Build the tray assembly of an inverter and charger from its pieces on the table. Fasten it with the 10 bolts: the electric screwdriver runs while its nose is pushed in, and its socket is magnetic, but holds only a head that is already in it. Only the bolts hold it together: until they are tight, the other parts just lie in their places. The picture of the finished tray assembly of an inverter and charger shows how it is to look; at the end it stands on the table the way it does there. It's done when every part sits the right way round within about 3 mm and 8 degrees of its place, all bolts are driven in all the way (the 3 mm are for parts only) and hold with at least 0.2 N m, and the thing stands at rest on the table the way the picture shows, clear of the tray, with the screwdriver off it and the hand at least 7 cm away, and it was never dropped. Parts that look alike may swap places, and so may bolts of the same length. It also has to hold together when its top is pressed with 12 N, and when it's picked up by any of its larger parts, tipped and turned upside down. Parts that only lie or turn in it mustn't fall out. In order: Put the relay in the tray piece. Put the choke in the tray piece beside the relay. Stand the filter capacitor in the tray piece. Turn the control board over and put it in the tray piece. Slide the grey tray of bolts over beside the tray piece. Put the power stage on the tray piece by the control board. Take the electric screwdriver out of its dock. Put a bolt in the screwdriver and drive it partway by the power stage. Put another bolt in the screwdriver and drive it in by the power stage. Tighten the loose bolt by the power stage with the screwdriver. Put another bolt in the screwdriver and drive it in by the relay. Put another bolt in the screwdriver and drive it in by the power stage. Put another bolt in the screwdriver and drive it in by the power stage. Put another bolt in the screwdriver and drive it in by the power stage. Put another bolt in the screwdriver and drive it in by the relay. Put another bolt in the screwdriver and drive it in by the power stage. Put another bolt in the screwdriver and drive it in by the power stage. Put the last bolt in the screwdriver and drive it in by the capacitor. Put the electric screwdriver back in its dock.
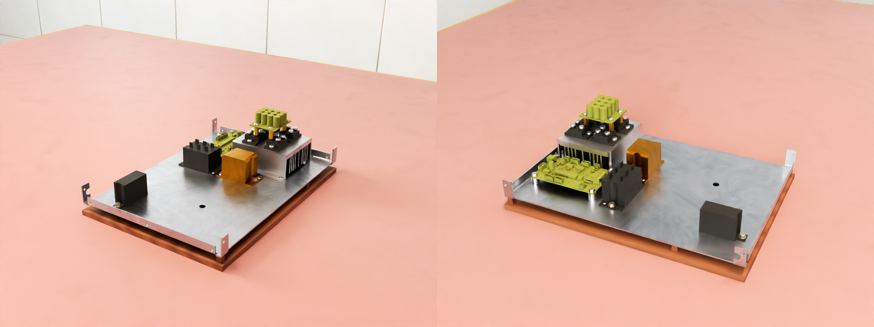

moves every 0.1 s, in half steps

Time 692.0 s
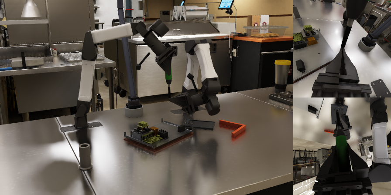C515 R529568627575566501498500600031 L526603620403522486485499599001

R518476501
hold
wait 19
L498492501506498508514
L498492501506498508508
L498494501506498508500
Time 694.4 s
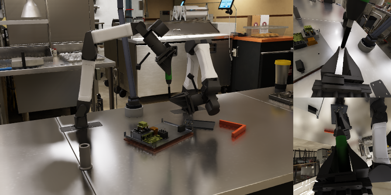C515 R529568627575566502498499600031 L526603620403521486485498599009

hold
R516474500 L499500502505500504500
R508468502 L503512505505504495500
R498456499 L508528510510510486500
R492438490504504485500 L511544522519516470500
R490426475506508479500 L518562532530522452500
R502430447505516474500 L528582541536524429500
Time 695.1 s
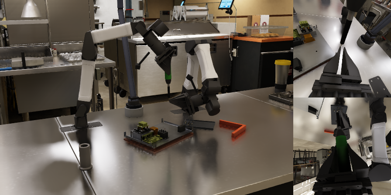C515 R528567627575566501499499600031 L526607622405529491489495599009

R509442415505522472500 L543598547538522407500
R510456387505530474500 L567604545539514386500
R509470370505534474500 L594606536536500369500
R502486362504536478500 L620600522531482361500
R497492360503536480500 L640586505524466359500
